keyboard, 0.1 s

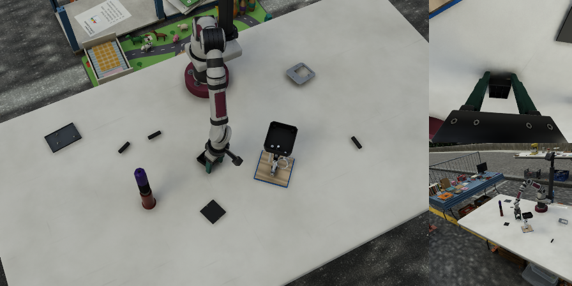R -11 1503 783, -8 99 8, -69 0 -72, 48. Camera 1519, -1 87 50, 100 1 0

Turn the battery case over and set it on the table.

> l1 x10
